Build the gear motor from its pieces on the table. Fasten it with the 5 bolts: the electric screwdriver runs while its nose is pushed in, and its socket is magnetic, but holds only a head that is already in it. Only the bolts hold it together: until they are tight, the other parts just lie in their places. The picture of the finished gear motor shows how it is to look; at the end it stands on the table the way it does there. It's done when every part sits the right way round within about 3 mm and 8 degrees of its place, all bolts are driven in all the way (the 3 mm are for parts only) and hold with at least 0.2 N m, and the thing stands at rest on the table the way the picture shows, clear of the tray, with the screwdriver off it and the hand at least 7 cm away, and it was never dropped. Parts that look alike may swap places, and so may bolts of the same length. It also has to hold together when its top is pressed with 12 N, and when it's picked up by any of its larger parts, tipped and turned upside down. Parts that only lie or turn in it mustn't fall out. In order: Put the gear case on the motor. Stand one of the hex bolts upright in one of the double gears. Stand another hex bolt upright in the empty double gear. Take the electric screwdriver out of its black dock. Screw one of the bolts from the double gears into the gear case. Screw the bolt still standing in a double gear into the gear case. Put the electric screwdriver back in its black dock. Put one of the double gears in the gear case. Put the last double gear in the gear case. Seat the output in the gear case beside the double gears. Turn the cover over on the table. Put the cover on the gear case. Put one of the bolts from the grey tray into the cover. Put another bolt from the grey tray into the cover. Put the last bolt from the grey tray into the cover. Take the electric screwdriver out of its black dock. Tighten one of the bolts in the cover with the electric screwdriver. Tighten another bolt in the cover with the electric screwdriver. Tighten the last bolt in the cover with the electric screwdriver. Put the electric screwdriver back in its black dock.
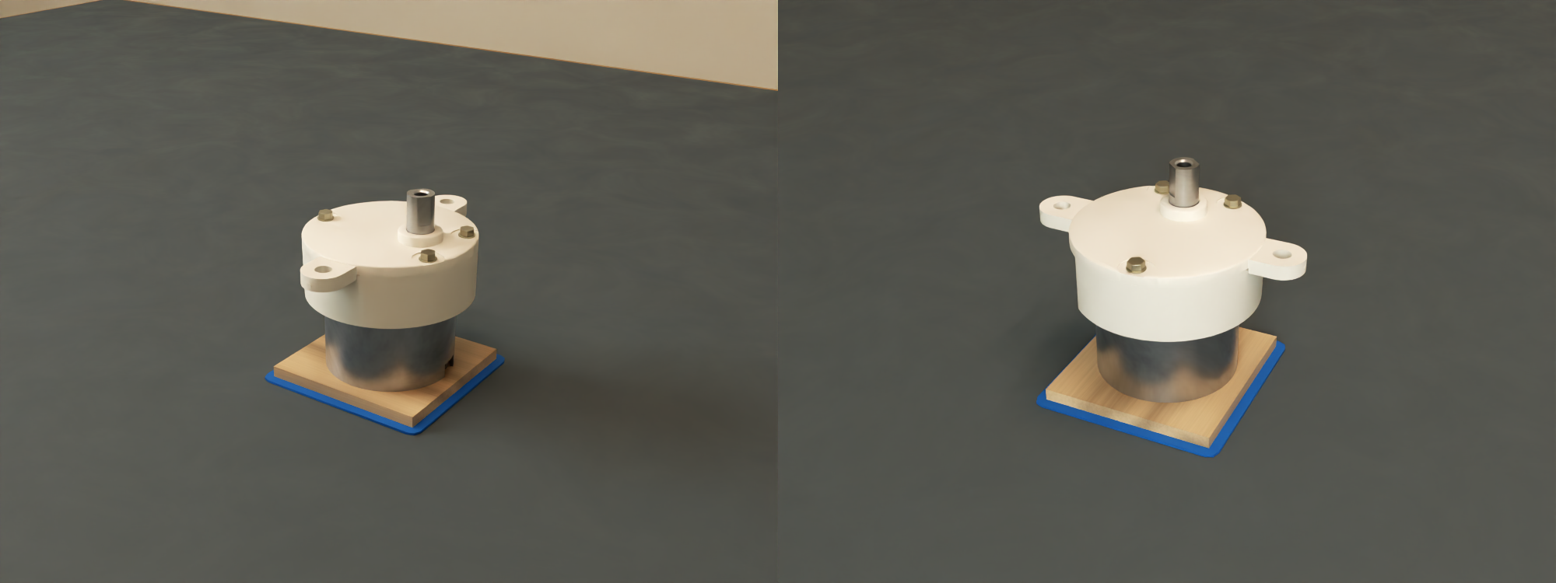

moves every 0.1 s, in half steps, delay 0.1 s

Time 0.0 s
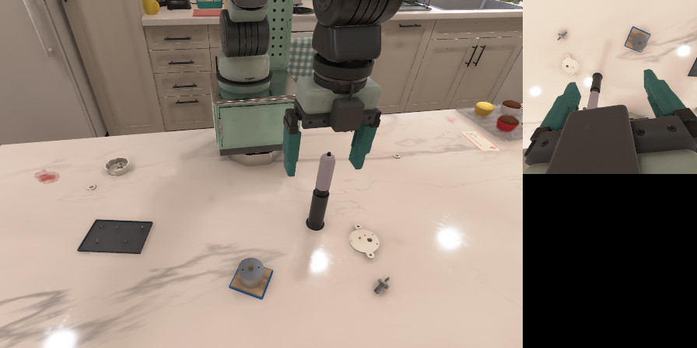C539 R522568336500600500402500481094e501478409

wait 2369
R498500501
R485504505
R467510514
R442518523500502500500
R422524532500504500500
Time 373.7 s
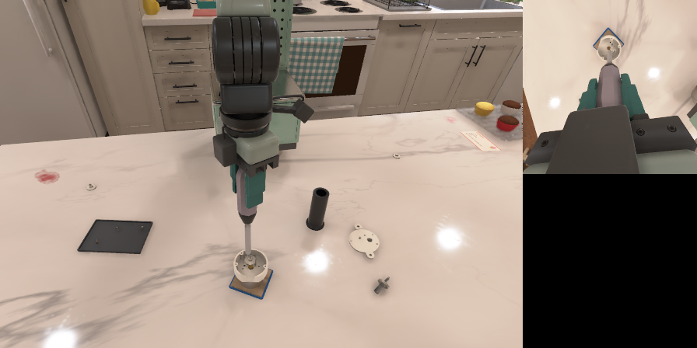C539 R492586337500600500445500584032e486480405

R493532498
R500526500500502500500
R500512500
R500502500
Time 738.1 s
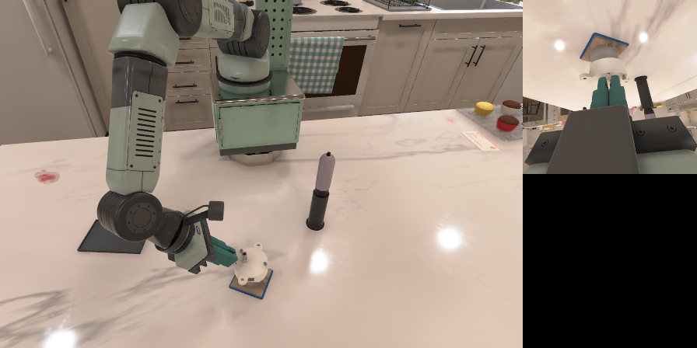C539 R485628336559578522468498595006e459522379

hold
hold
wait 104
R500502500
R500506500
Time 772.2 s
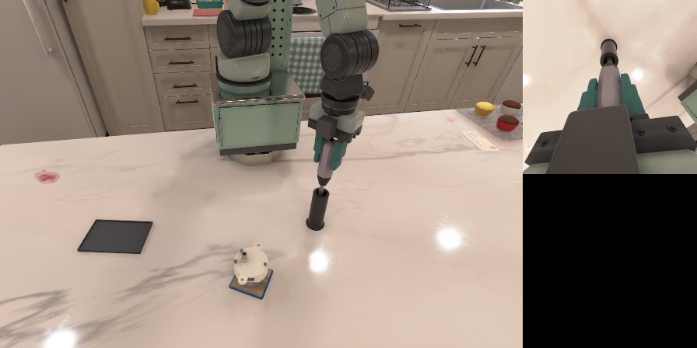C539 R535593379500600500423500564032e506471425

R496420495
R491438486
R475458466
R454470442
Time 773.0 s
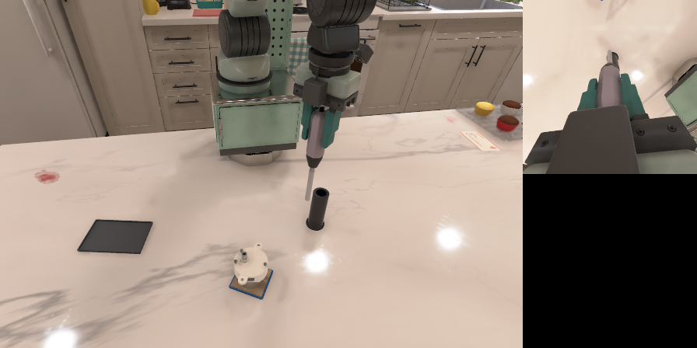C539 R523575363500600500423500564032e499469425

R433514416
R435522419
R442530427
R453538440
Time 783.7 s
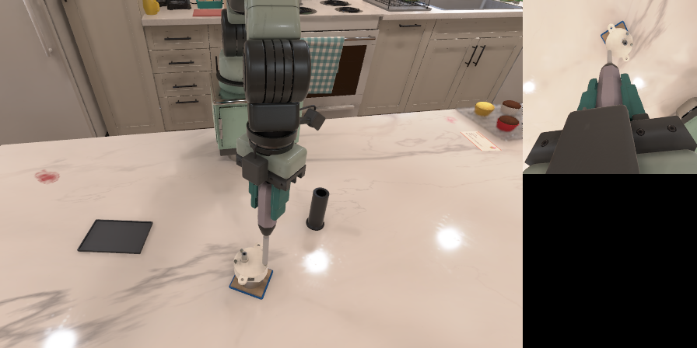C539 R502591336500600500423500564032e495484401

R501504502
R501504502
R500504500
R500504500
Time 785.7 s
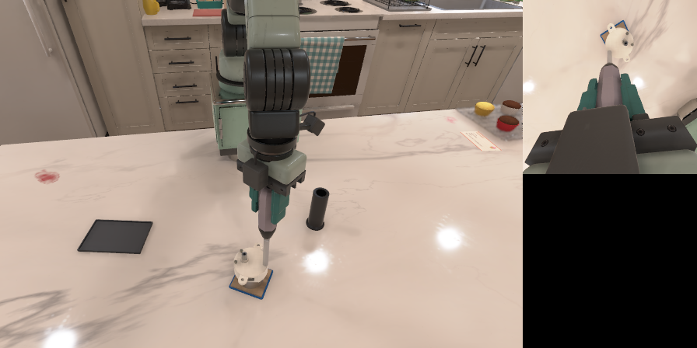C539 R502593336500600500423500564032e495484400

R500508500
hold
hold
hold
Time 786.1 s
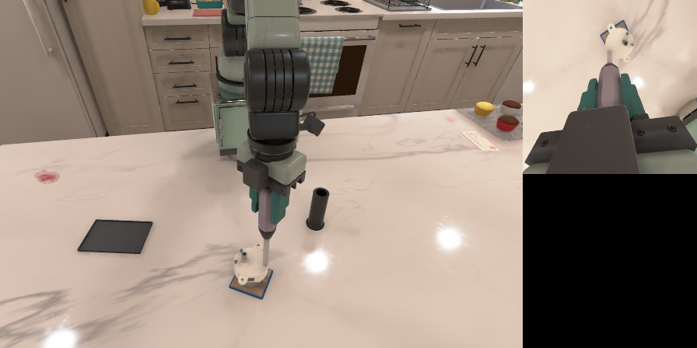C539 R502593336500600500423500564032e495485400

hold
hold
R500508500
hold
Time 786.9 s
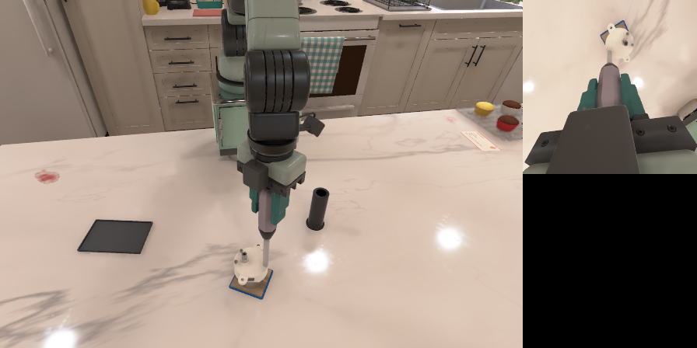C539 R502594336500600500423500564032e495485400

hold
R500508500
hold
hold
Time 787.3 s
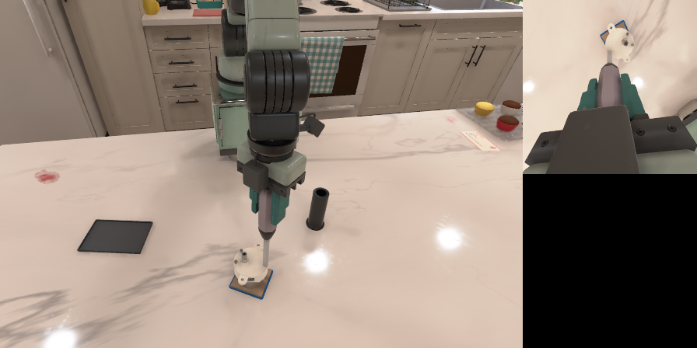C539 R502594336500600500423500564032e495485400

hold
hold
hold
hold
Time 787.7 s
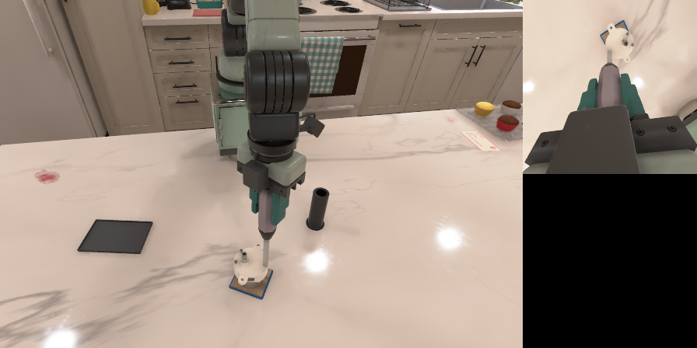C539 R502594336500600500423500564032e495485400

hold
R500506500
hold
hold
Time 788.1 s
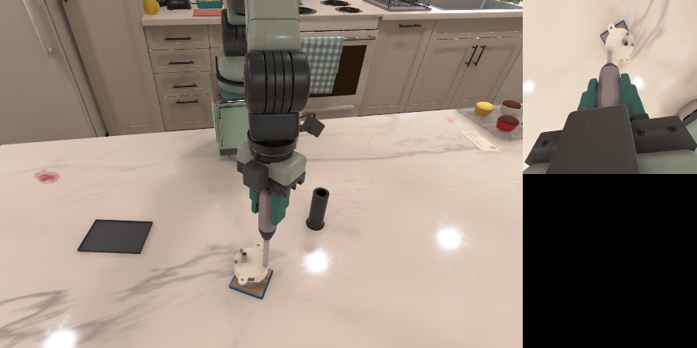C539 R502594336500600500423500564032e495485400

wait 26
R498506501499500498500
R485502501498500490500
R472500499499500479500
R459502498500500470500
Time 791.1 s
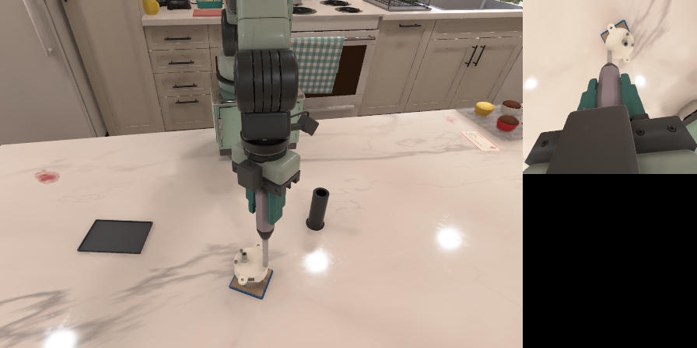C539 R499593336508600500423506564032e489484400

R455508499500500466500
R451512499500500464500
R455512499500500466500
R468506499499502475500
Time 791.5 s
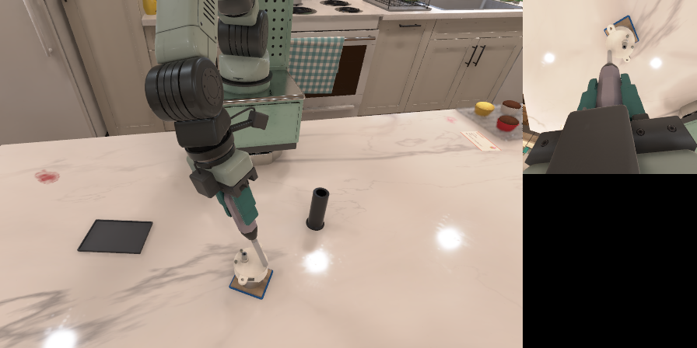C539 R489595336535594501428527564032e470488398

R483494500500500487500
R491472499
R496458499
R498460501500500506500
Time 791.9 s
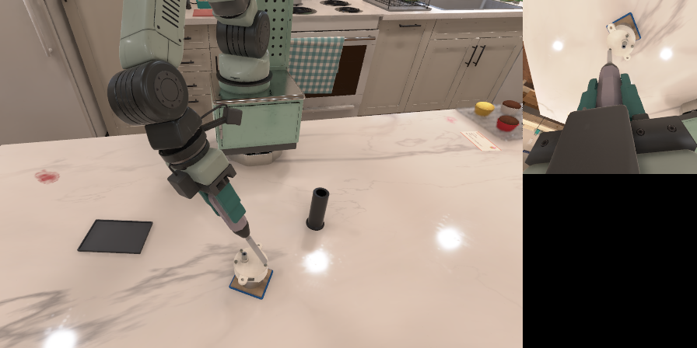C539 R486592336540592500429531564032e466488399

R498472501500500517500
R498474501499500526500
R498474501499500532500
R499478503500500534500
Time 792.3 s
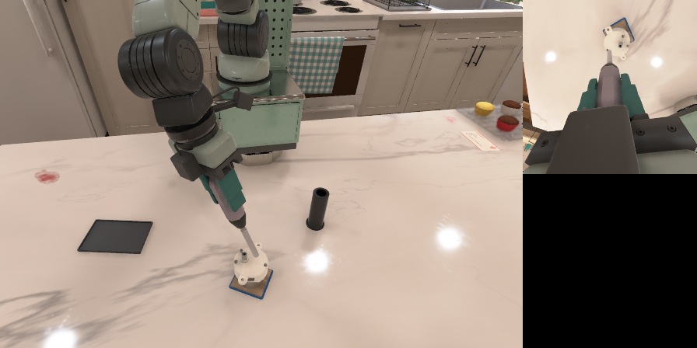C539 R486586336527596500426521563032e473483402

R501484504498500530500
R501496502499500526500
R499508503499500522500
R501518502501500515500
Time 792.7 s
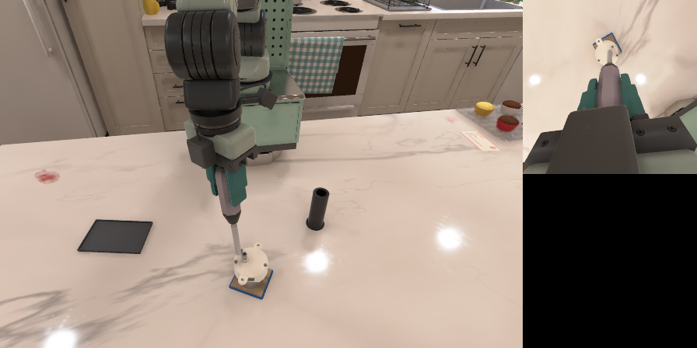C539 R486585336503600499423503563032e485480405

R500518500
R500510500501500502500
hold
hold
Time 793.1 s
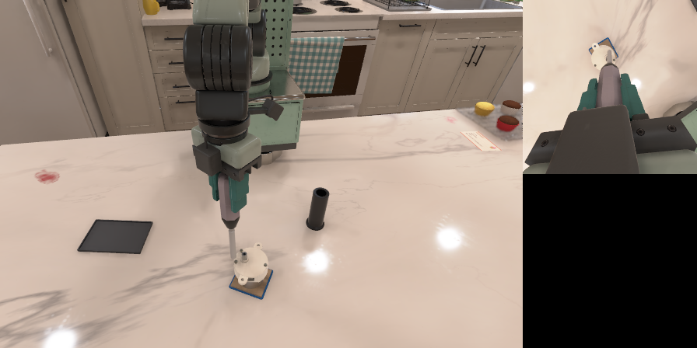C539 R486587337500600500423500563032e486481403

hold
hold
hold
R500500500
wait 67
R503500501
R505504502
R507508502
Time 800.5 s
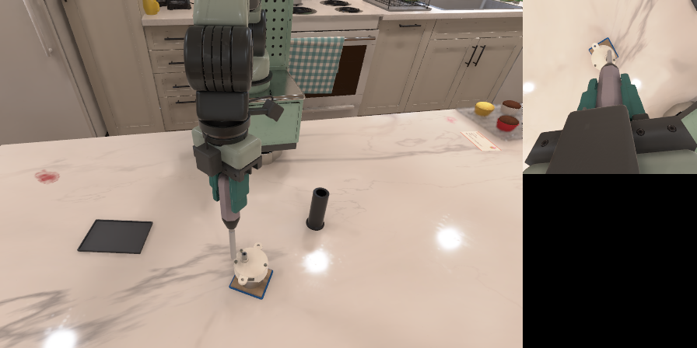C539 R486588337500600500423500563032e486481403

R504508501
R501508502
R498506501
R500506500
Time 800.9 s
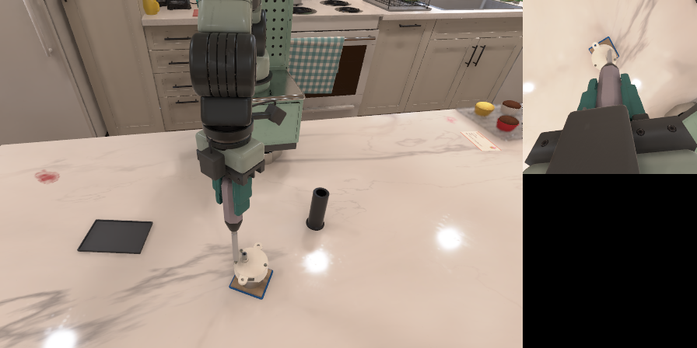C539 R487590337500600500423500563032e487482403

R500504500
R500504500
R500502500
R500502500
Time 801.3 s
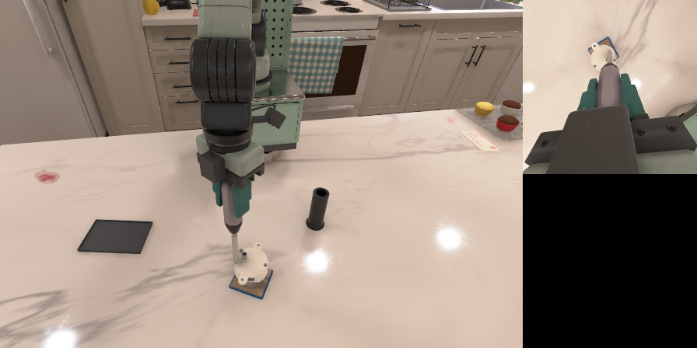C539 R487591337500600500423500563032e487482402

R500504500
R500504500
R500502500
R500504500
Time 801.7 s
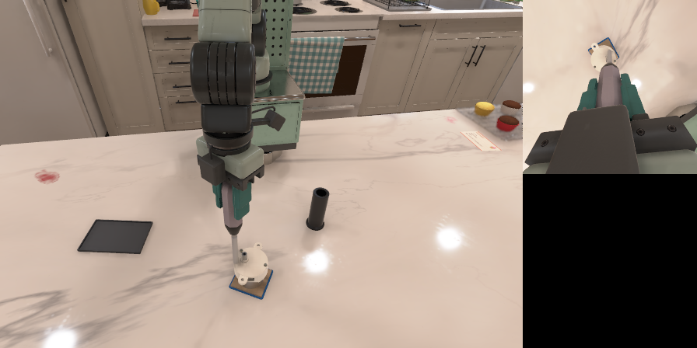C539 R487592337500600500423500563032e487483402

R500506500
hold
R498506501
R498508501
hold
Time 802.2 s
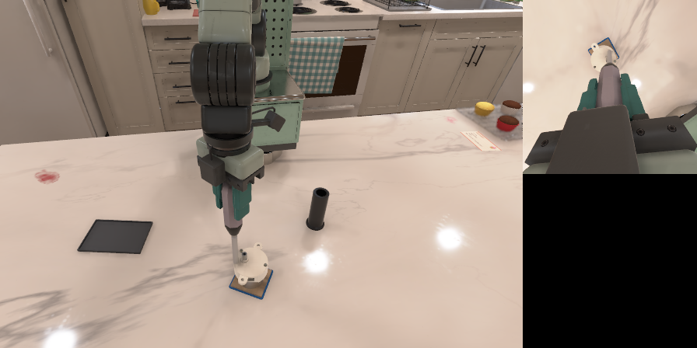C539 R487592337500600500423500563032e487483401

R500508500
hold
hold
hold
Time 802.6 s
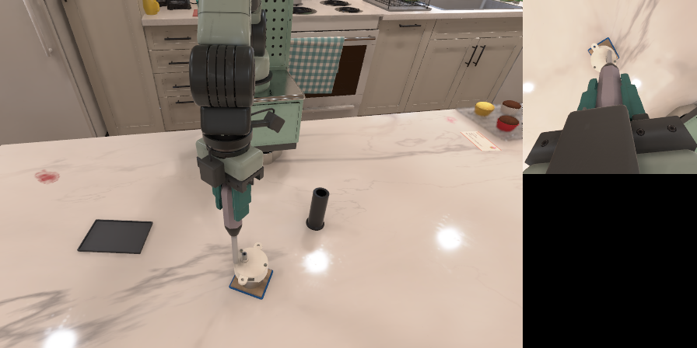C539 R487593337500600500423500563032e487483401

hold
R500508500
hold
hold
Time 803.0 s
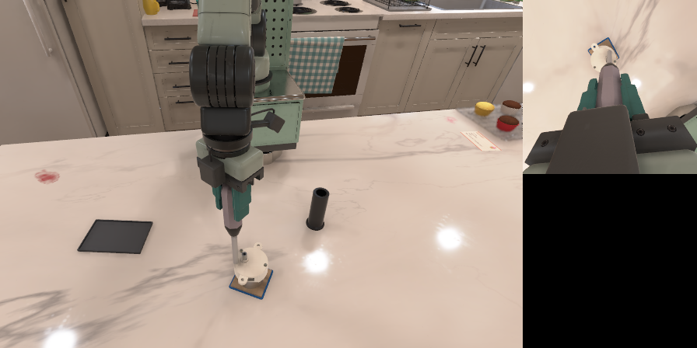C539 R487593337500600500423500563032e487483401

hold
R501508502
hold
hold
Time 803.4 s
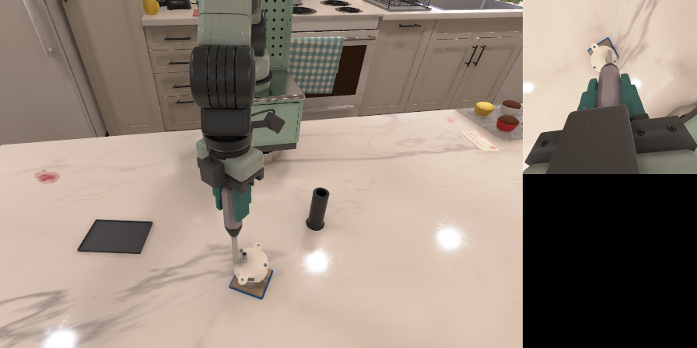C539 R487593337500600500423500563032e487483401

hold
R500508500
hold
hold
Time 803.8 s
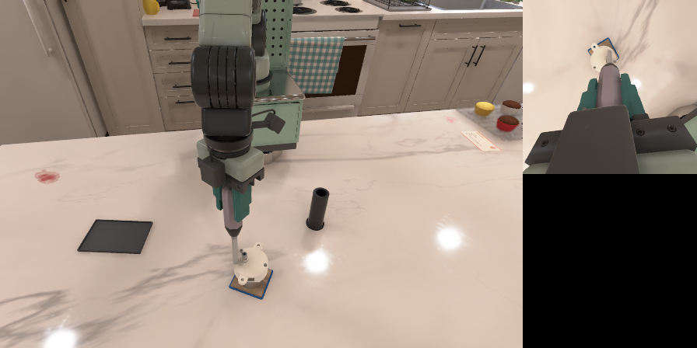C539 R487593337500600500423500563032e487483401

hold
hold
hold
hold
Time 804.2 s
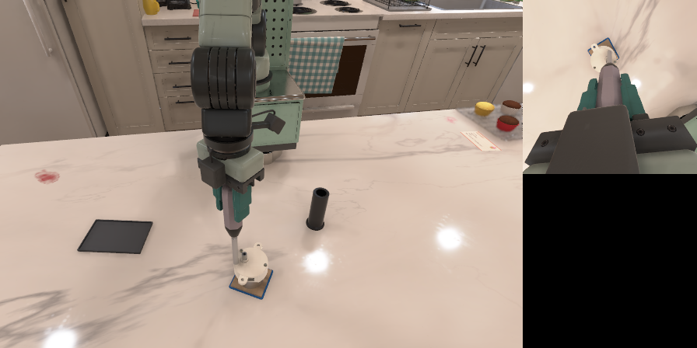C539 R487593337500600500423500563032e487484401

R500508500
hold
hold
hold
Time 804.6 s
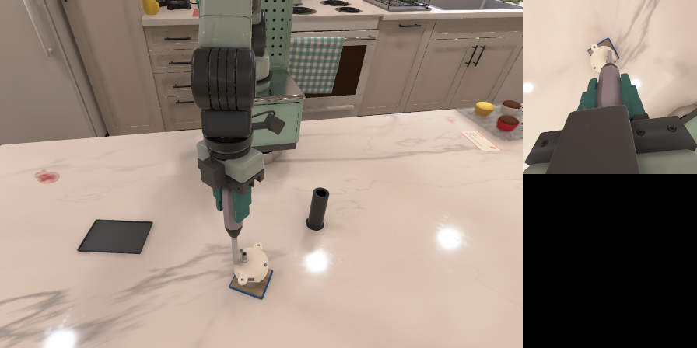C539 R487594337500600500423500563032e487484400

R498508501
hold
hold
hold
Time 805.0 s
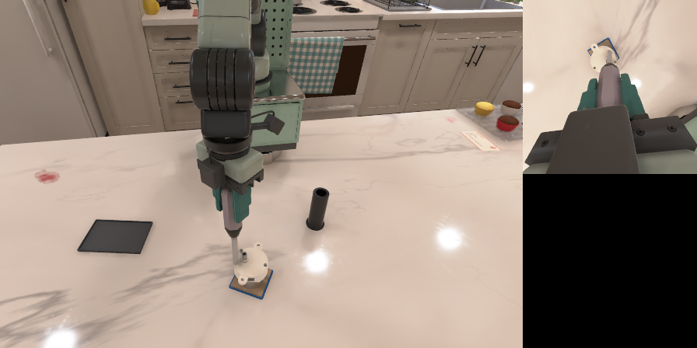C539 R487594337500600500423500563032e486484400

hold
hold
hold
hold
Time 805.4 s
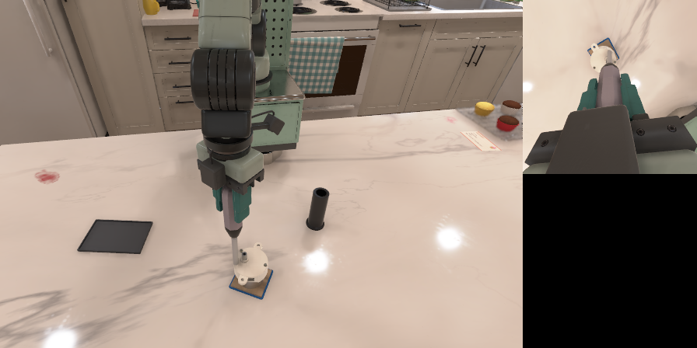C539 R487594337500600500422500563032e486484400

hold
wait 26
R499504509494500500500
R499502522484500502500
R500502534475502501500
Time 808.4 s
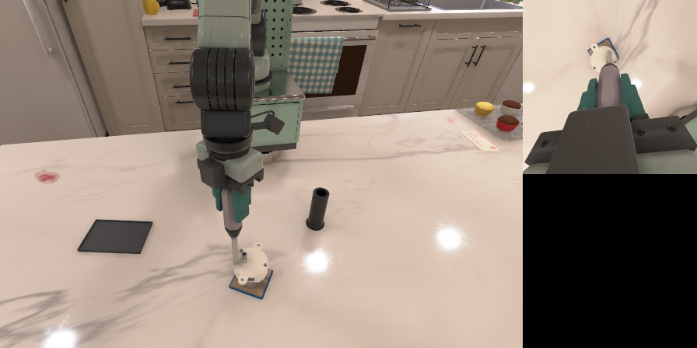C539 R487594337501600498423501563032e486483401

R498504543468502501500
R499510549464500500500
R499514549462500501500
R500510542470500500500
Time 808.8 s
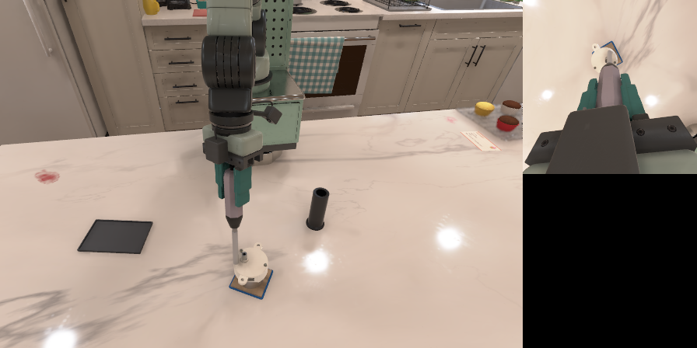C539 R487595348500596471423519561032e486473415

R501502527483500500500
R500484513494500500500
R499462504
R499458498502500499500
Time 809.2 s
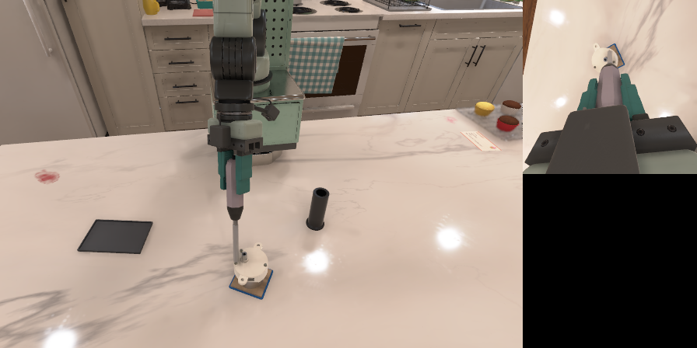C539 R487595353500592460423526559032e486471419

R500466494508500499500
R502474487519500500500
R505476479530498500500
R507480472534498500500
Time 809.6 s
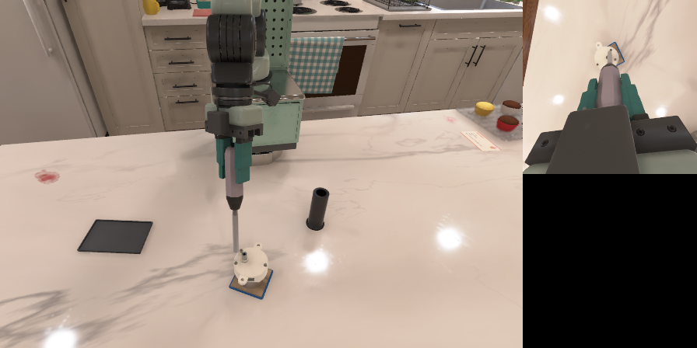C539 R487587351501594467423522560032e486469423

R507484468535500502500
R504492471530500502500
R503498478523500500500
R503508484517500500500
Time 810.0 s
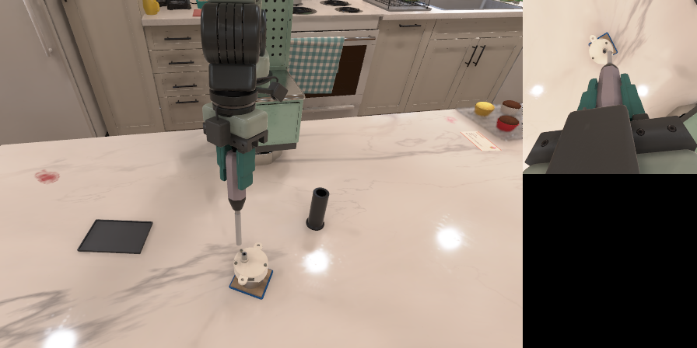C539 R488584345500600492423505563032e487474414

R501518491e494518472
R501518497503500501500
R500508500
hold
